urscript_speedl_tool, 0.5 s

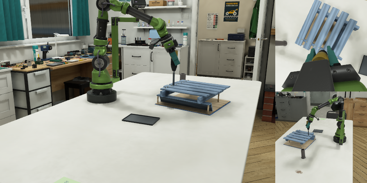R 209 207 1498, 44 90 0, 0 1 -100, 41. Camera 430, 0 24 97, 100 0 0

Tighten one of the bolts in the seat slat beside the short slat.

speedl(in_tool([0.004, 0.001, -0.008, 0.01, 0.01, -0.01]), a=5)
rq_move(201)
